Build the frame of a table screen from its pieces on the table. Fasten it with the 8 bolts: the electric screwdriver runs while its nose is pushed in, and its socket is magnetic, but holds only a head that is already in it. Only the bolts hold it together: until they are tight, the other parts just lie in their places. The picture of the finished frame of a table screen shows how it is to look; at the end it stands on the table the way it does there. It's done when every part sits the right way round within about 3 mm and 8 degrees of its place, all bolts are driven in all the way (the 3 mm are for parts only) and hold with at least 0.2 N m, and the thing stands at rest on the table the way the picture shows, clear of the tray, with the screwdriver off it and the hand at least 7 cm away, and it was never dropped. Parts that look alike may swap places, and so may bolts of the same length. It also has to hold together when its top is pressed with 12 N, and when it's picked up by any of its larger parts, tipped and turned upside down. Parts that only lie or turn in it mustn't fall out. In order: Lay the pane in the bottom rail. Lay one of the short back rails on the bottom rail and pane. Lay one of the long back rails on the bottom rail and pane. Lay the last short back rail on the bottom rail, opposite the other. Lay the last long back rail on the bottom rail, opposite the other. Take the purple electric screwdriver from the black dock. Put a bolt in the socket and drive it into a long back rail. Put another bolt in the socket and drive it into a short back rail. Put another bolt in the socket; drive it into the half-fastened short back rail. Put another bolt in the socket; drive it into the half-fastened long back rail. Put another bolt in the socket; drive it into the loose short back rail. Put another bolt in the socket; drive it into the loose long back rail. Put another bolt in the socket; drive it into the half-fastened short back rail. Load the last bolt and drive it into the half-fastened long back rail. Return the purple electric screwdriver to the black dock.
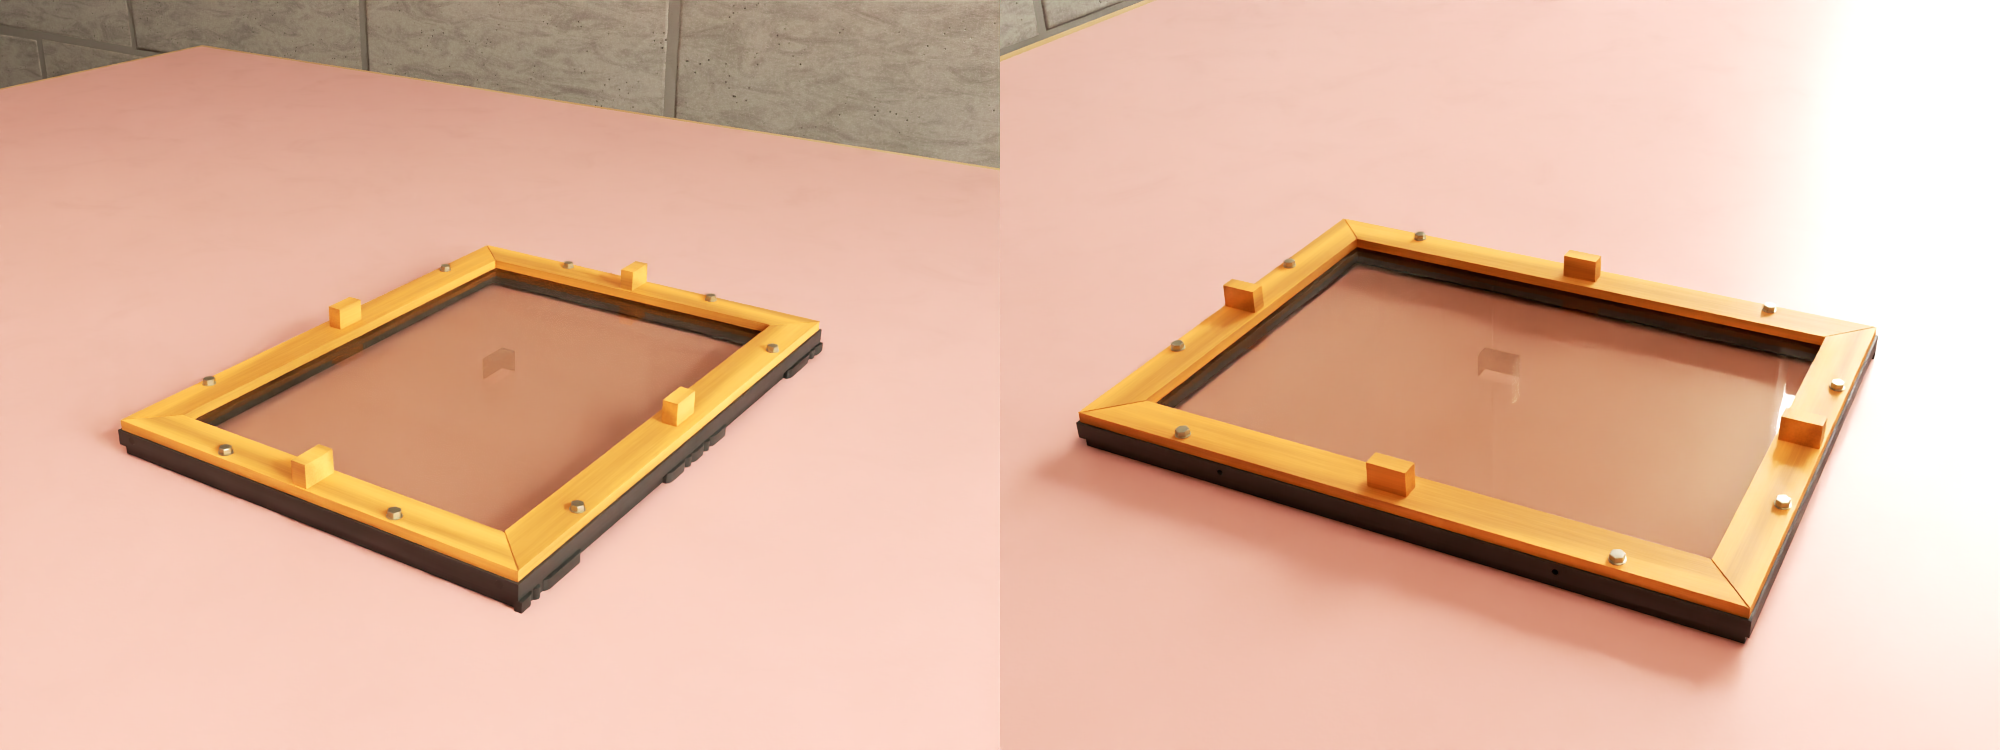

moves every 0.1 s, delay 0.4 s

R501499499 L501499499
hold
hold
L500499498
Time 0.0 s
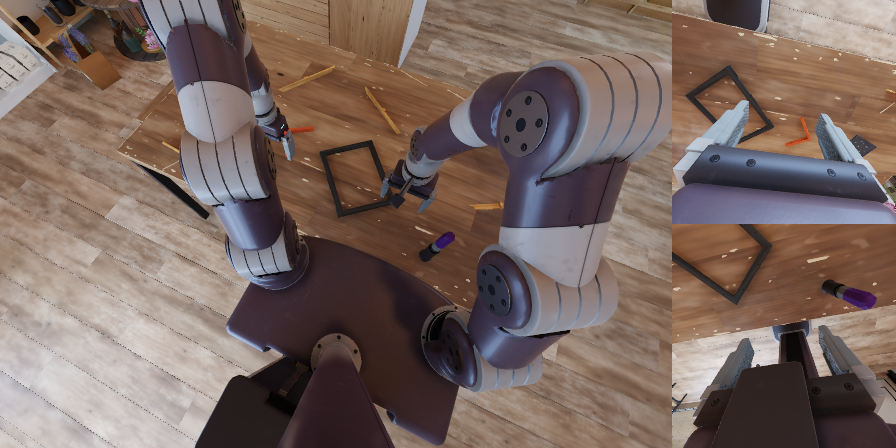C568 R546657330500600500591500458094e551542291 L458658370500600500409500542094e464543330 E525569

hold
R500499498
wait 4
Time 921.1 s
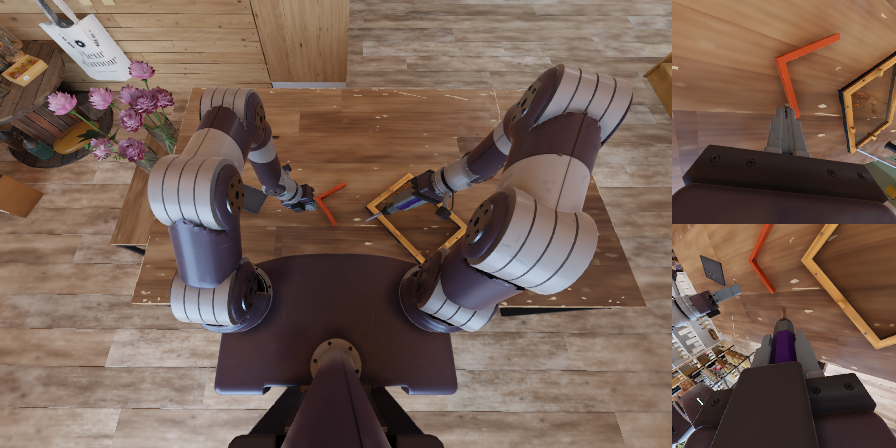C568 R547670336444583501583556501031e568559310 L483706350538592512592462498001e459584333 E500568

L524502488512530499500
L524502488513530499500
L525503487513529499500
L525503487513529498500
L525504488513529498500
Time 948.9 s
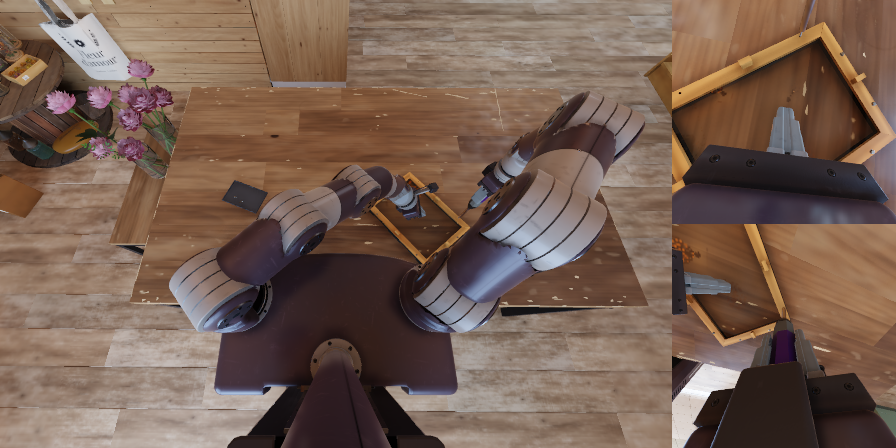C568 R613682348500600500586500551031e585571314 L579718350558582500501500400000e510620318 E500568

R499498500
hold
hold
hold
hold
hold
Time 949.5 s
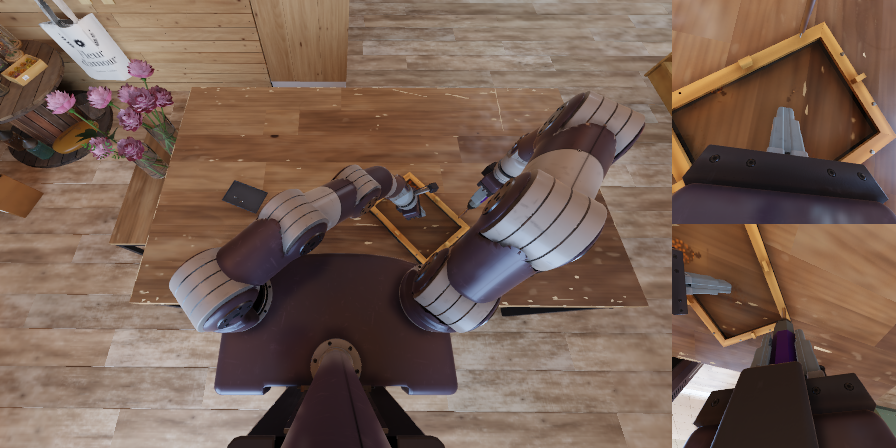C568 R613682348500600500586500551031e585571313 L579718350558582500501500400000e510619318 E500568

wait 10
R499499499
R499501499
R499502499
R499502499
R499502499
R498503499
hold
hold
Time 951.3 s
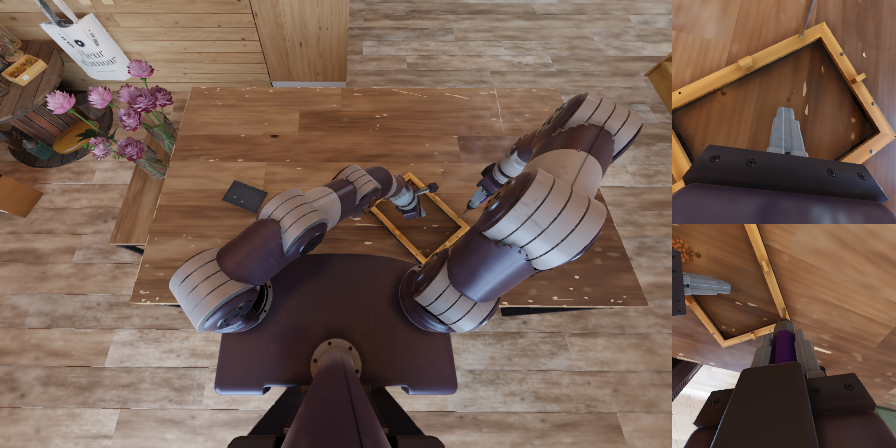C568 R613683348499600500586500551031e585572314 L578718350558582500501500400000e510619318 E500568

R499502499
hold
hold
R498502499
hold
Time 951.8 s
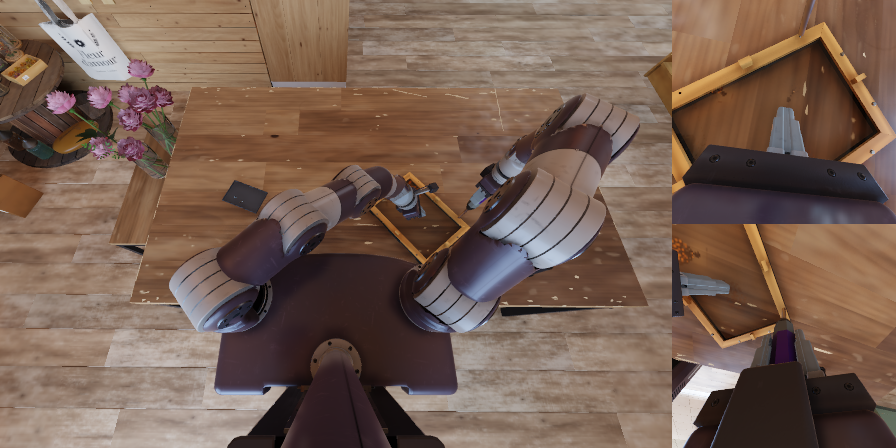C568 R613684349500600500586500551031e586573314 L579718350558582501501500400000e510620318 E500568

hold
R499502499
hold
hold
R498502499
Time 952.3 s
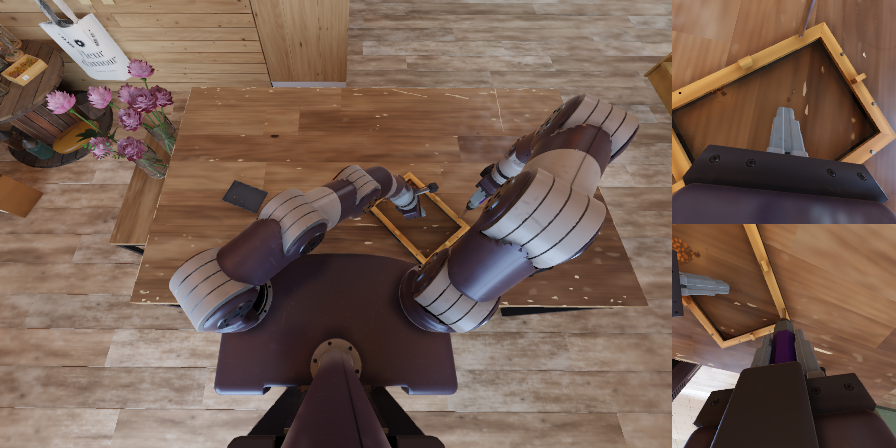C568 R613685349500600500586500551031e586573315 L579718350558582501501500400000e510620318 E500568

hold
hold
R499502499
hold
hold
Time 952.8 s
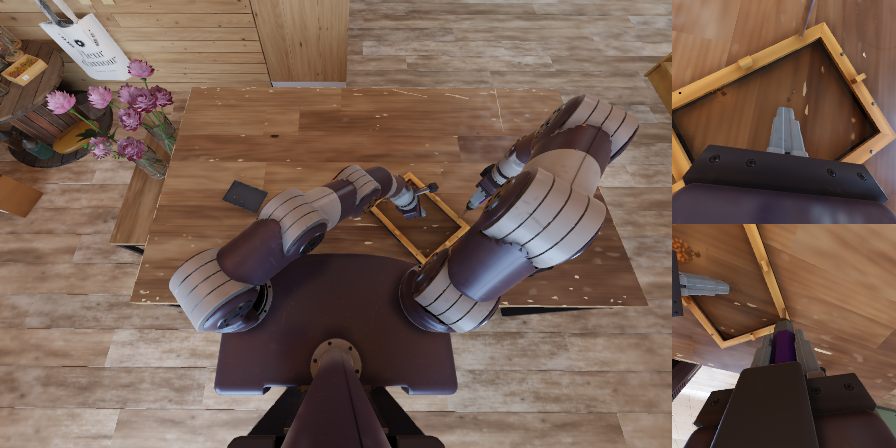C568 R613685349500600500586500551031e586573315 L579718350558582501501500400000e510620318 E500568

R498502499
hold
hold
R499502499
hold
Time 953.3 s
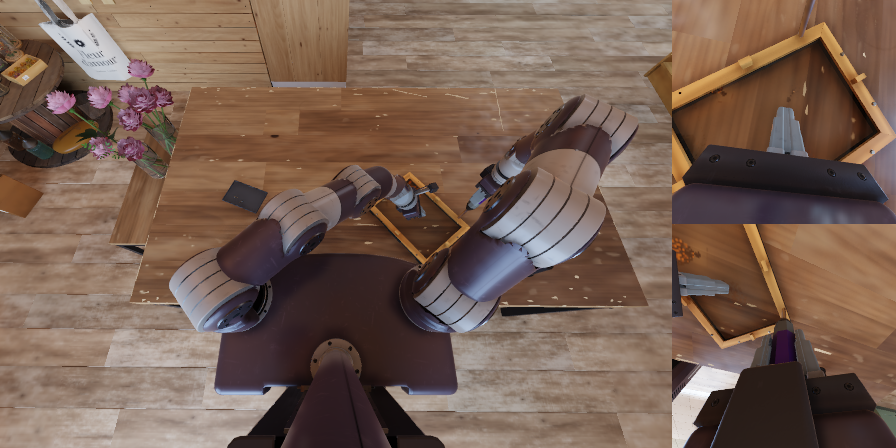C568 R613685349499600500586500551031e586573315 L579718350558582501501500400000e510620318 E500568

hold
R498502499
hold
hold
R499502499
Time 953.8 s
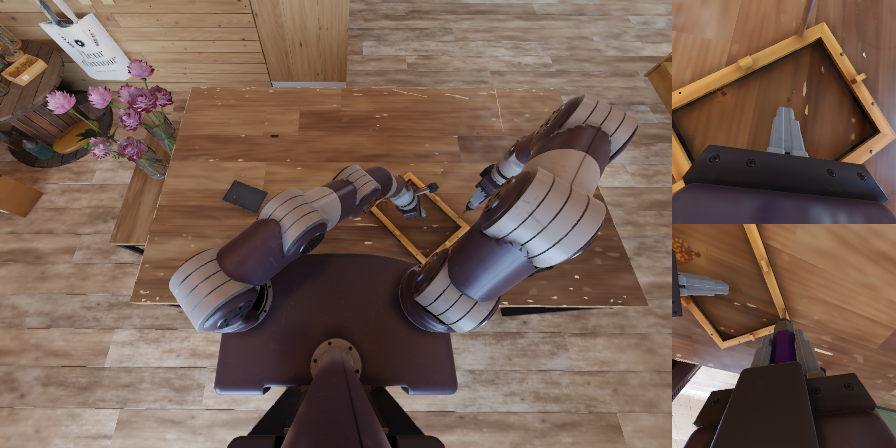C568 R613685349499600500586500551031e586573315 L579718350558582501501500400000e510620318 E500568

hold
hold
R498502499
hold
hold
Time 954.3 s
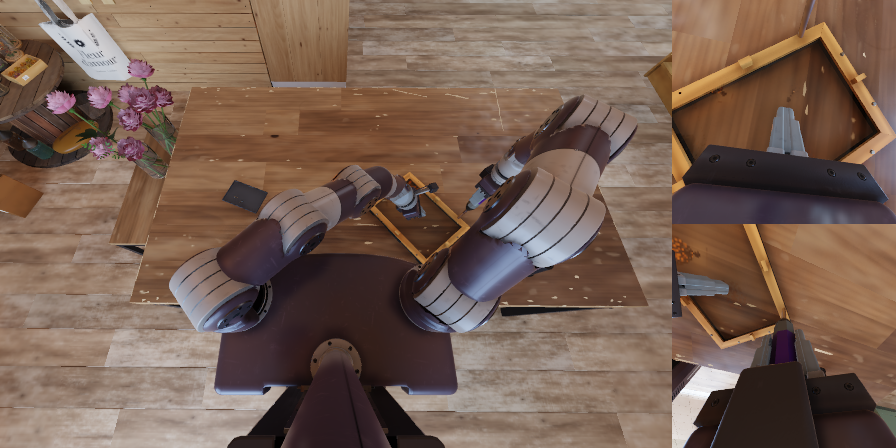C568 R613685349500600500586500551031e586573315 L579718350558582501501500400000e510620318 E500568

R499502499
hold
hold
R498502499
hold
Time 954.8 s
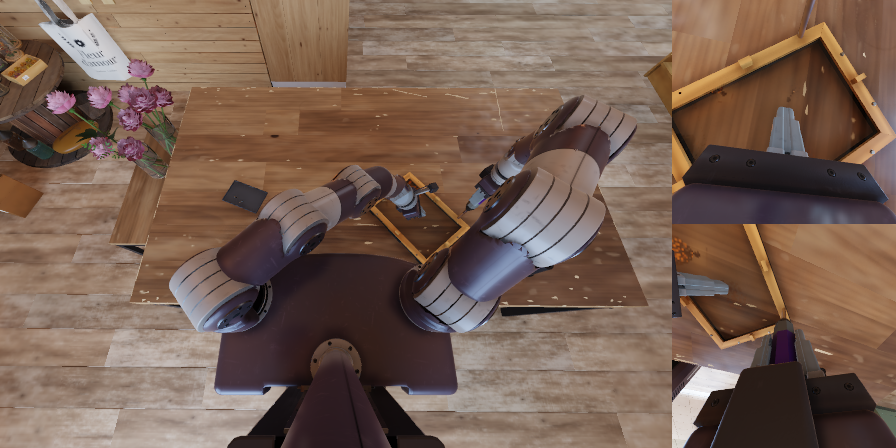C568 R613686349500600500586500551031e586574315 L579718350558582501501500400000e510620318 E500568

hold
R499502499
hold
hold
R498503499
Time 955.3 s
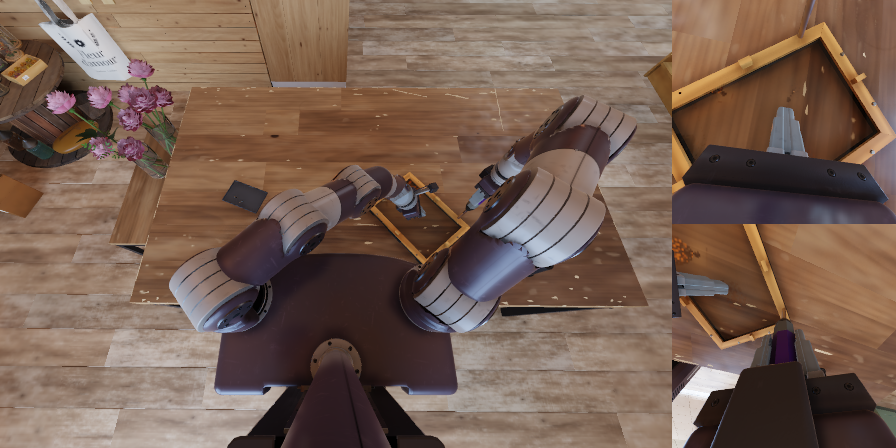C568 R613686349500600500586500551031e586574315 L579718350558582501501500400000e510620318 E500568

hold
hold
hold
hold
hold
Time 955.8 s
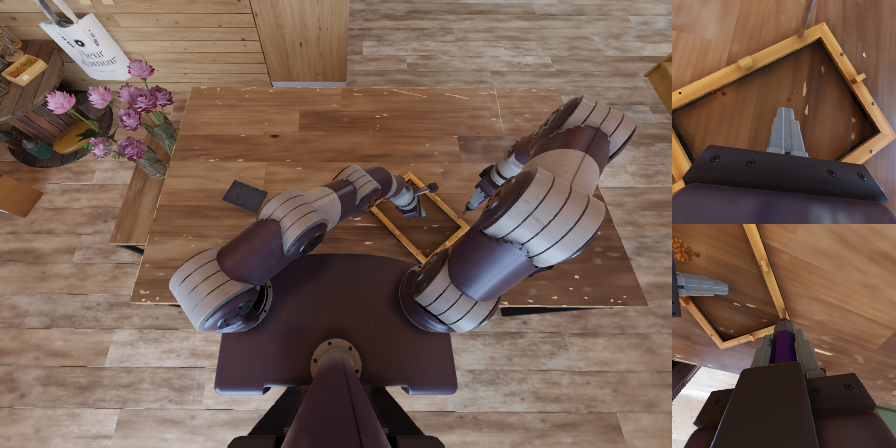C568 R613686349500600500586500551031e586574315 L579718350558582501501500400000e510620318 E500568

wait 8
Re509494509
hold
hold
hold
hold
hold
hold
hold
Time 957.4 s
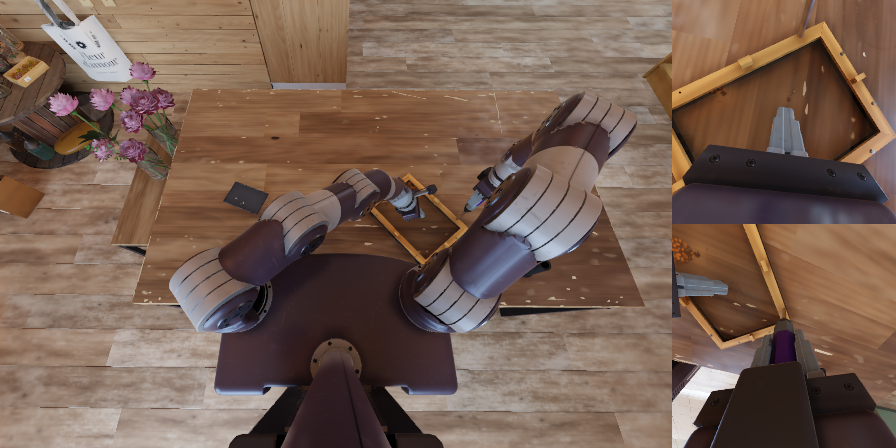C568 R613689349500600500586500551031e588574317 L579721350558582500501500400000e510623318 E500568

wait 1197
R499501498
R499500498
R499498499 L499501498
R499496499
R500494499
R500490499
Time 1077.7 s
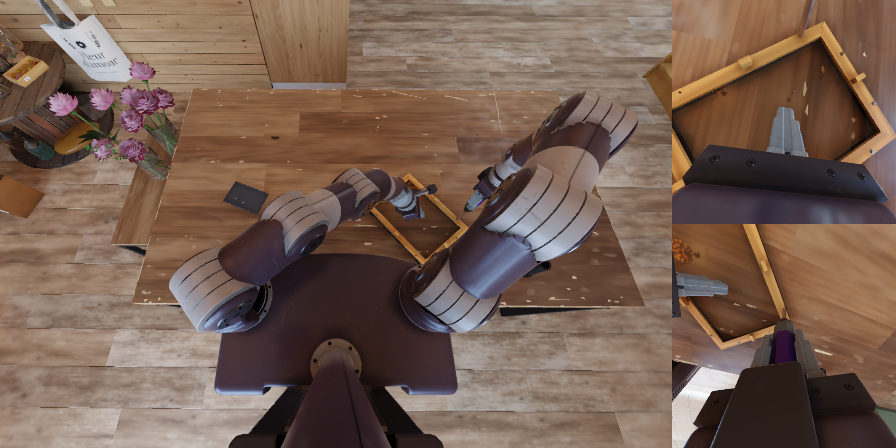C568 R613688349500600500586500551031e588574317 L579720350558582501501500400000e510622318 E500568

R500484500
R500483499 L499499498
R500484499 L498495498
R500487499 L498490498500499500500
R499489499 L497484499499496499500
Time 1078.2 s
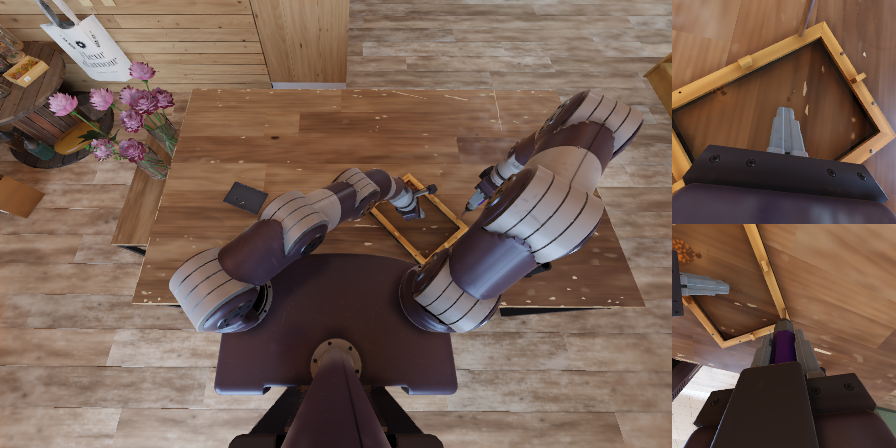C568 R613686348499600500586501551031e587572316 L578720350557582500501500400000e510622318 E500568

R498493499 L494483499496493499514
L489484500492487498510
L484488501489481497500
L480490503487477496500
R499497499 L478492503485474495500
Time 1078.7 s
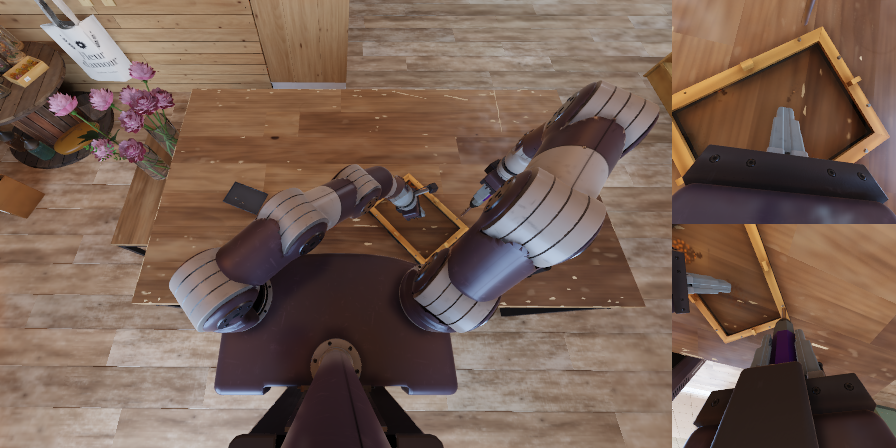C568 R613680348499600500586500551031e586568314 L578717349558582502503499400000e510618317 E500568

L477494502484472495500
L476495502484472495500
L476495502484473495500
L477496503484473494500
L477496503484473494500
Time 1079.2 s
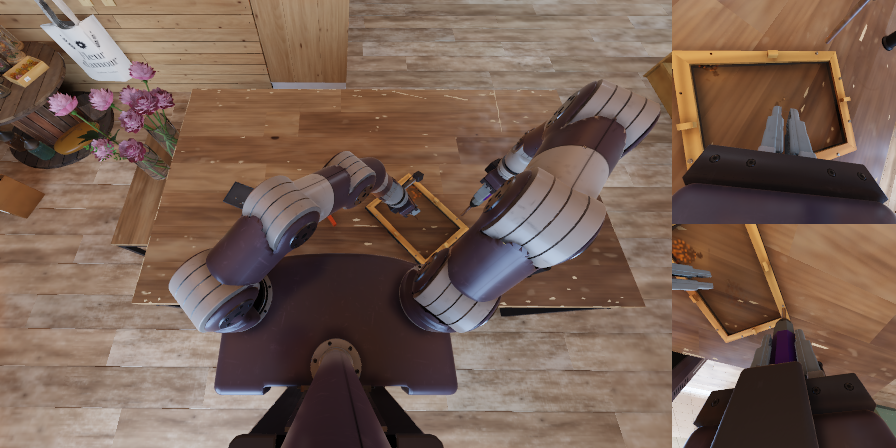C568 R613679349499600500586501551031e586567314 L570711351562578506537478410010e505609318 E500568

L477496503484473494500
L477496502484473493500
L477496501484473493500
L477496502484473492500
L478496503484473492500
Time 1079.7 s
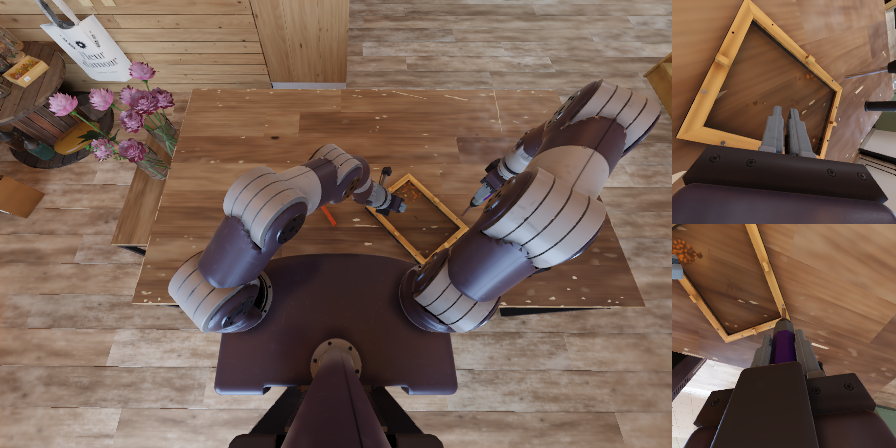C568 R613679349499600500586501551031e586567314 L558709353564575516571450450010e499604319 E500568

L478497503485473492500
L478498503485473492500
L477497504485473491500
L476497503485473491500
L477497503486473490500
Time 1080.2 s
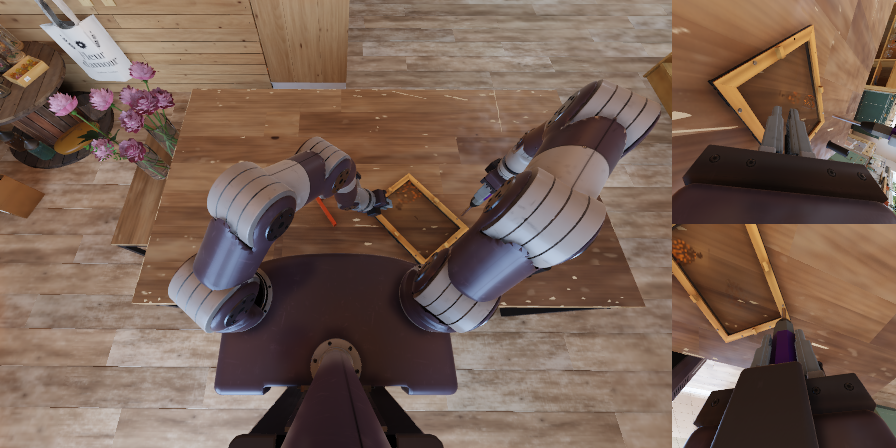C568 R614679349499600500586501551031e586567314 L546707355564572526574433507010e494600320 E500568

L476498504486473490500
L476497504486473490500
L476497504486473489500
L477498503486473489500
L477498502487473489500
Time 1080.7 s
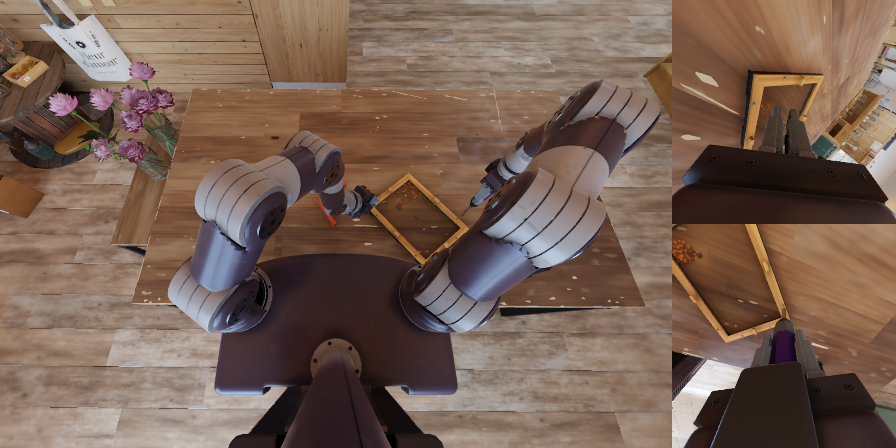C568 R614679349499600500586501551031e586567314 L534706357559571538545432558010e489598320 E500568

L475499502487473488500
L475499502487473488500
L475499503488473488500
L476498503489473488500
L476498503489473487500
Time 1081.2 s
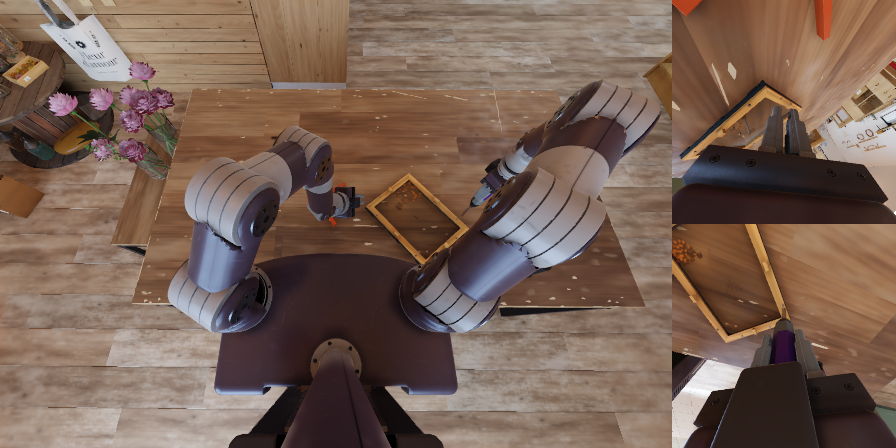C568 R614679349499600500586501551031e586567314 L521705359552571548494447585010e485596322 E500568

L476499502489472487500
L476500502489472487500
L475500502490472487500
L475500503490473487500
L474500503490472487500
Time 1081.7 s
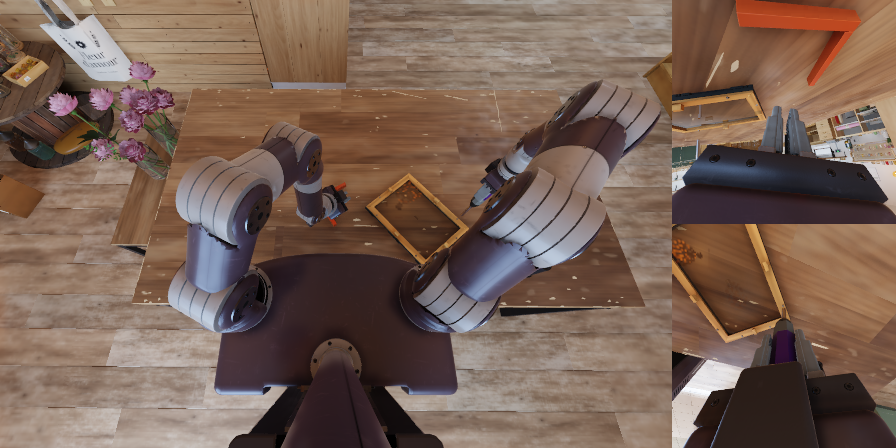C568 R614679349499600500586501551031e586567314 L508704361542571556442474577010e481594323 E500568

L472500502490472487500
L470501502490473489500
L466502502489474492500
L461503501486476496500
L456503501482479500500
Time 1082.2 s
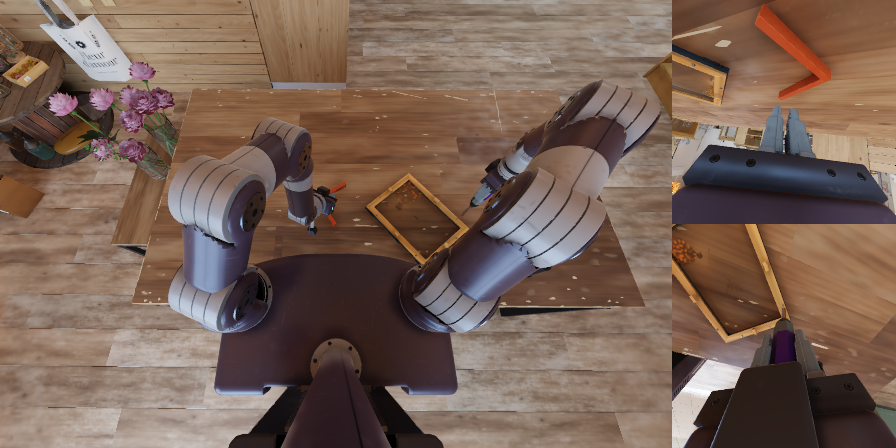C568 R614679349499600500586500551031e586567314 L495705362530574561408505539010e477593324 E500568

L452504501479482502500
L449505501478484503500
L447505501478483503500
L447505500478481501500
L450505501481478499500
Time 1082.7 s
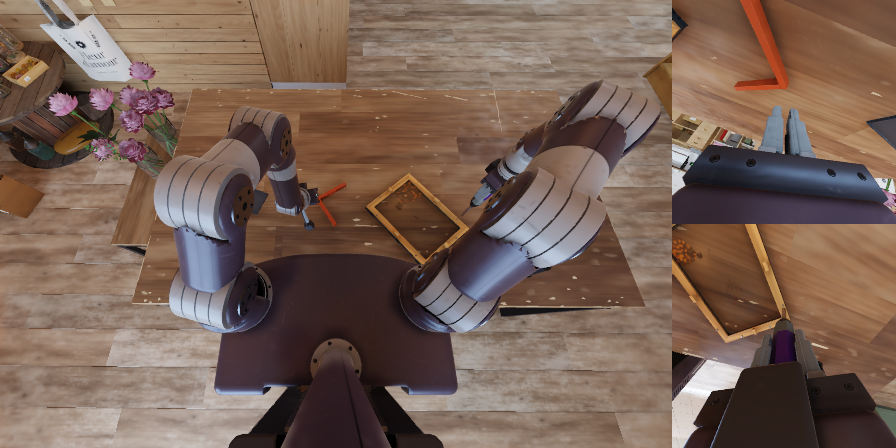C568 R614679349499600500586501551031e586567314 L476706363513585551402520491010e468588328 E500568

L455504501486475498500e472509504
Re500501500 L460504501490472497500
L464503501493470498500
L467503502496469499500
L469506501498468499500
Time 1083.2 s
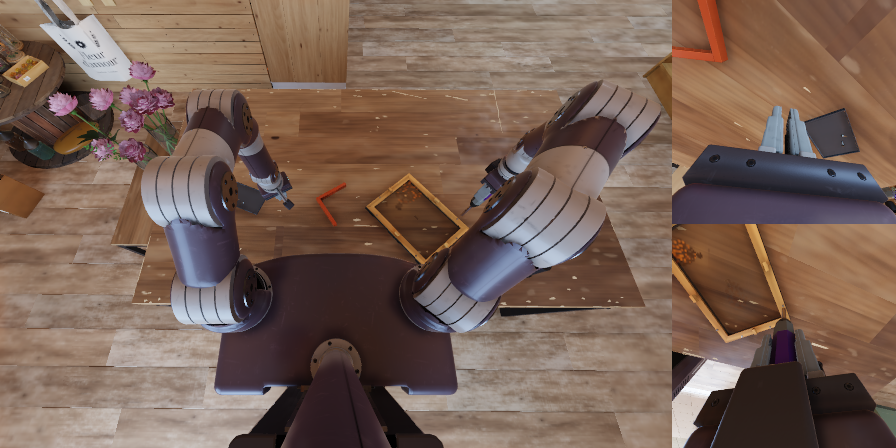C568 R614679349499600500586500551031e587567314 L450710364500598517413508452010e451586334 E500568

L471505501498467499500
L472505500498467499500
L473505500499468499500
L473505501499469499500
L474506501498471500500
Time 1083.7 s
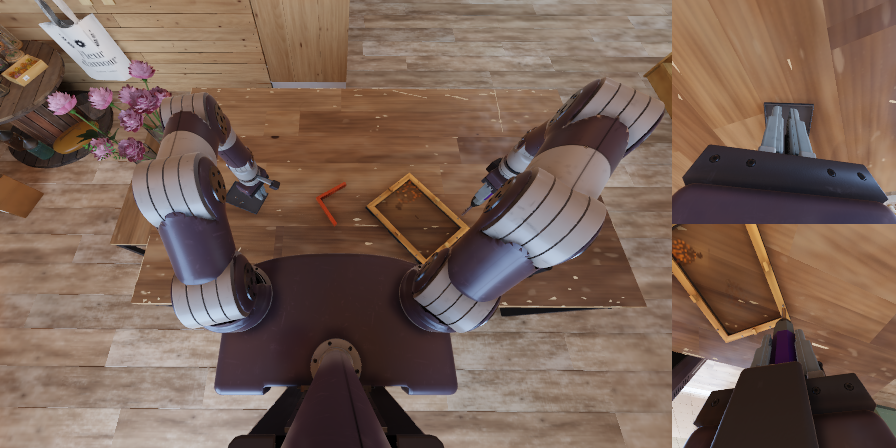C568 R614678348499600500586501551031e587566314 L432711365499600505452504412010e438590335 E500568

L475509501499475500500
L478511499499481500500
L482511497500489500500
L486510496500495500500
L491508497
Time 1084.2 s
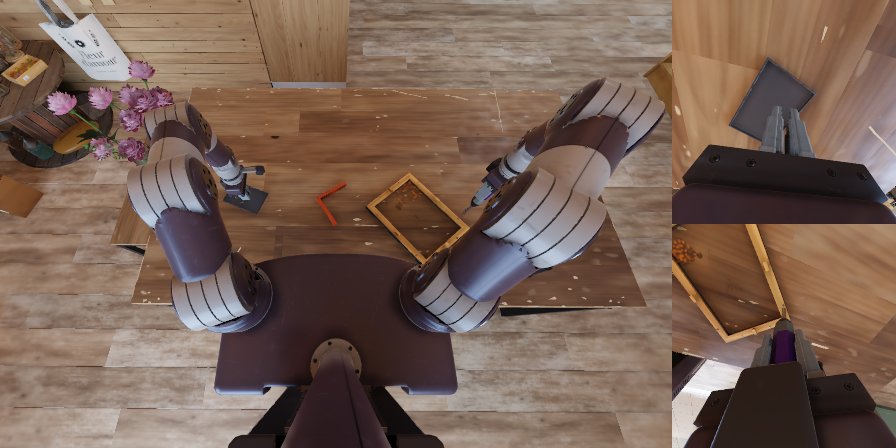C568 R614678349499600500586500551031e587566314 L418714366500600500509500400010e429595334 E500568

L495504498
L498502499
hold
L500499499
hold
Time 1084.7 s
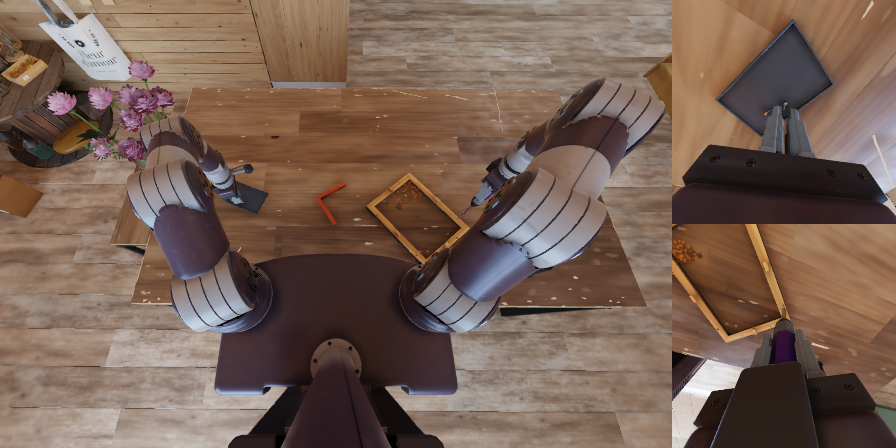C568 R614678348499600500586500551031e587566314 L409720365500600499529499404010e423602333 E500568

hold
hold
hold
hold
hold
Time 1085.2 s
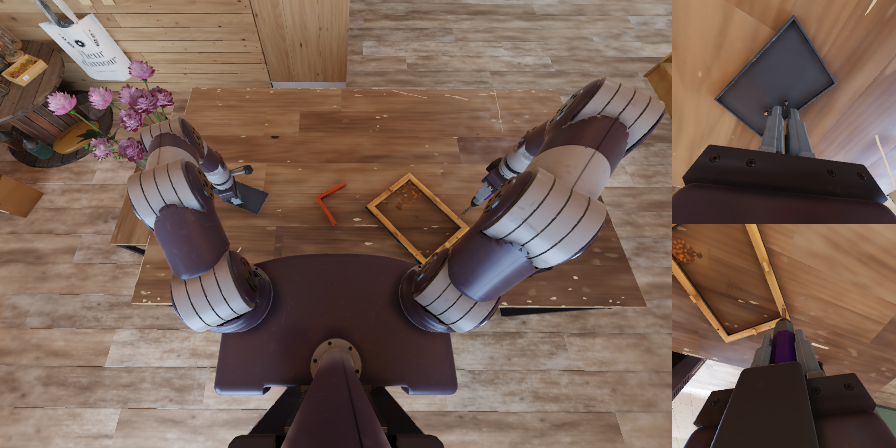C568 R614678348499600500586500551031e587566314 L409721365500600499529499404010e423603333 E500568

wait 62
L501501500501499500500
L504502500501498500500
L507505501501498500500
L508507501501497500500
L507508501
L504507500
L501506500500499500500
L500505499
L500504499
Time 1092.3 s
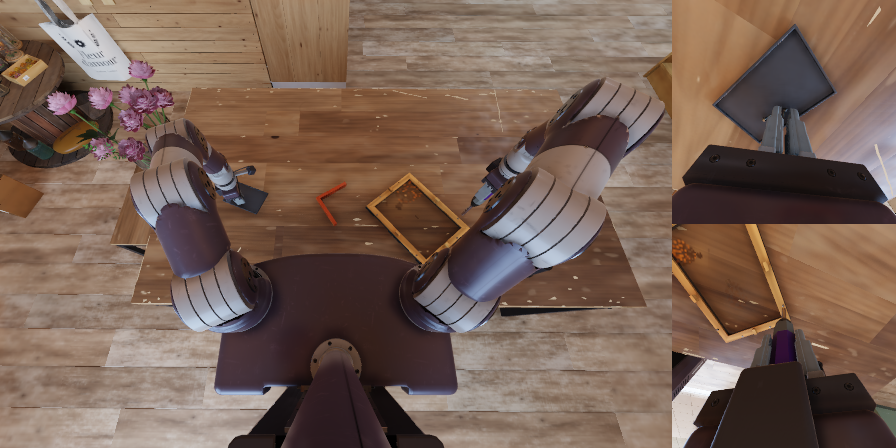C568 R614678349499600500586500551031e587566314 L411723365500600500532500405010e425604334 E500568

L500502499
hold
hold
L499500499501500500497
hold
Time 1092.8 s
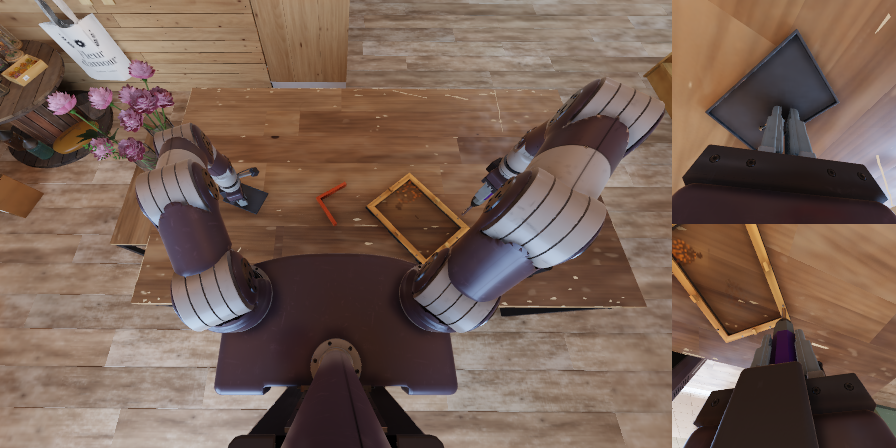C568 R614678348499600500586500551031e587566314 L412727366500600500534500406010e425608334 E500568

hold
hold
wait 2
L500500499500500500500
hold
hold
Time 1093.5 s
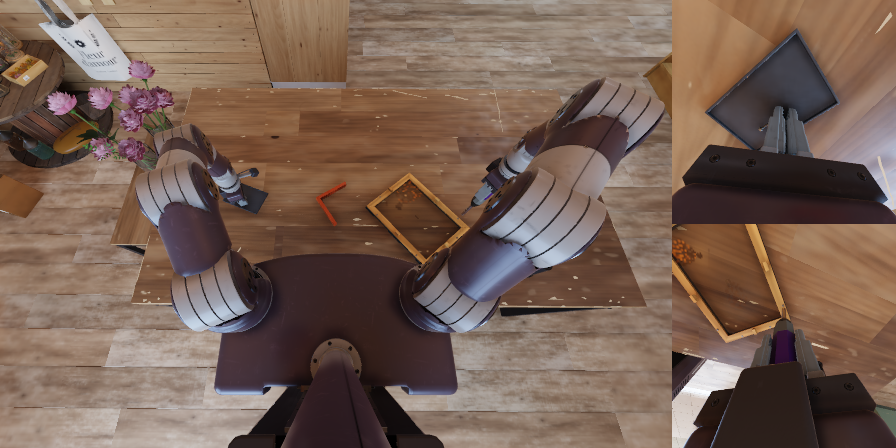C568 R614678349499600500586500551031e587566314 L412727366500600501534501406006e425608335 E500568

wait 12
L500499500
L501499501
L504498502
L507498503
L508499505
L509499505
L509499504
L508499504
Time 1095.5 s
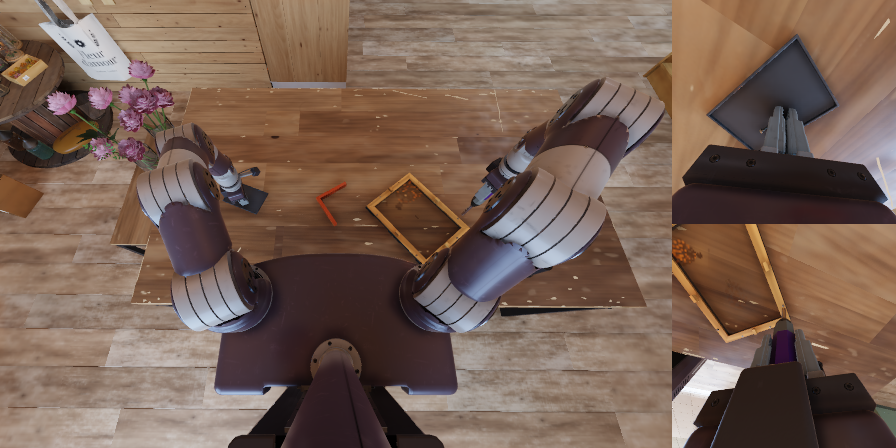C568 R614678348499600500586500551031e587566314 L414726366500600501534501406006e426608335 E500568

L506500503500500500508
L504500502
hold
hold
hold
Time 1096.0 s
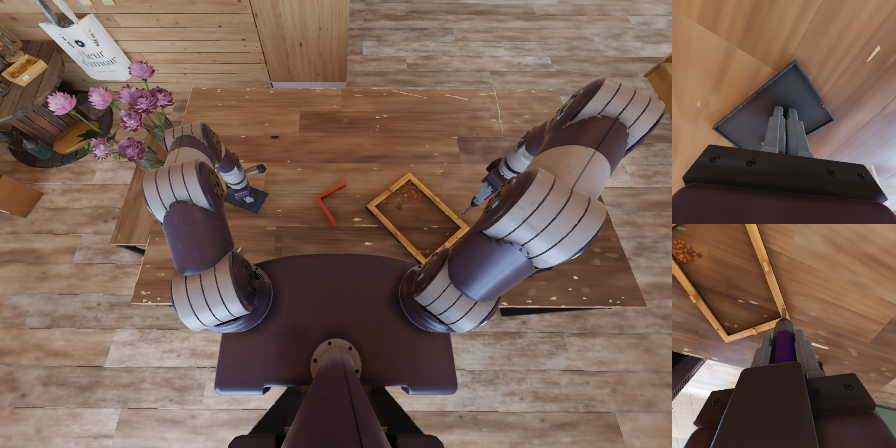C568 R614678348499600500586500551031e587566314 L418726369500600501534501406006e429608336 E500568

L499499499
L499498499
L498494498
L498490497
L495488496500500502500
L490489495499500503500
L488491496498500503500
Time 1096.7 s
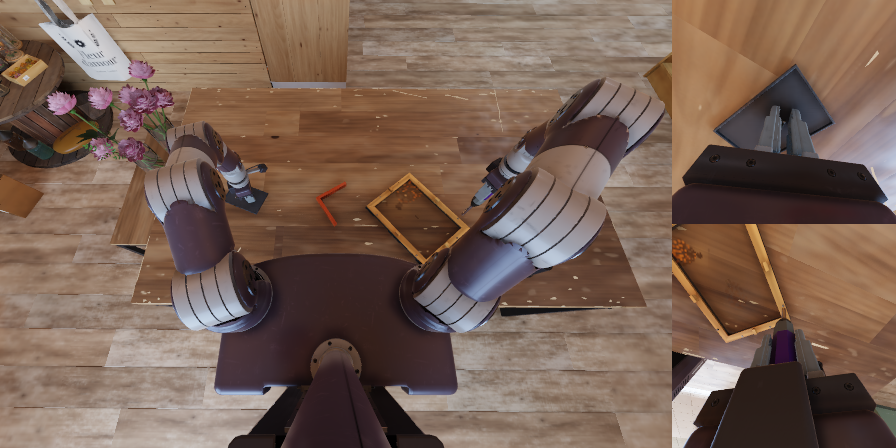C568 R614678348499600500586500551031e587566314 L419726370500600501533501406014e430608336 E500568

L490494496
L493496497500500502500
hold
hold
hold
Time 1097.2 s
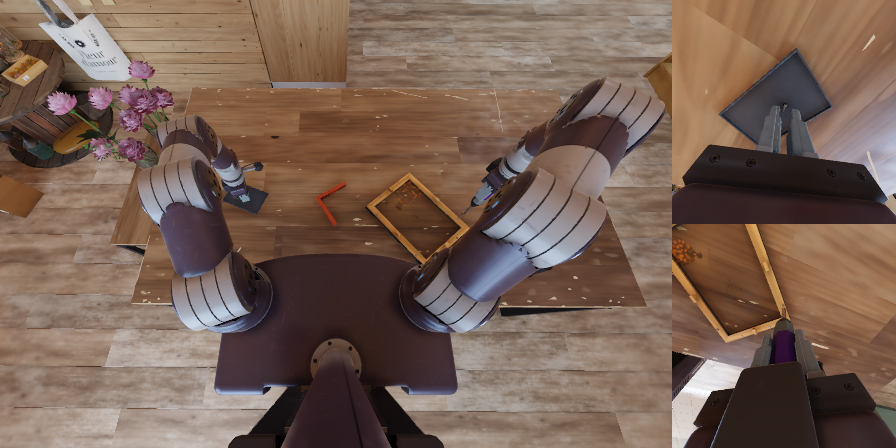C568 R614678349499600500586500551031e587566314 L415721368496600499533501406014e429603336 E500568

hold
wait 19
L500499499500500500493
hold
L499499500500501500500
L498499500499502499500
